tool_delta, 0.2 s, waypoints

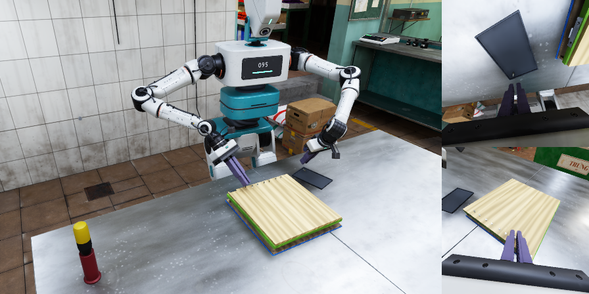R 108 716 1050, 59 70 -40, -56 0 -83, 6. L 389 740 1261, -25 84 48, -89 0 -46, 8. Base. Camera 1555, 1 47 88, 100 -2 0

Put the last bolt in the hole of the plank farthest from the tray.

R498500501500500500499 L503500505500500500501 B500500500
